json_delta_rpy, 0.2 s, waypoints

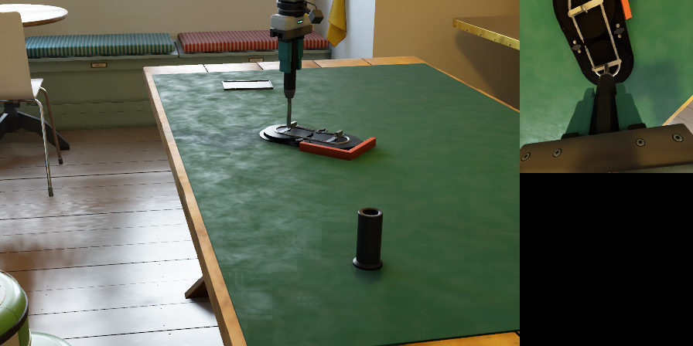R 757 195 178, 1 6 -100, -81 -59 -4, 28. Base. Camera 331 -1610 578, 18 92 -34, 98 -19 0

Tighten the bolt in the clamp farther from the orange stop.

{"arm": {"position": {"x": 0.8, "y": 9.4, "z": 1.8}, "rotation": {"roll": -3.1, "pitch": 0.3, "yaw": 0.0}, "grip": 0.00}}
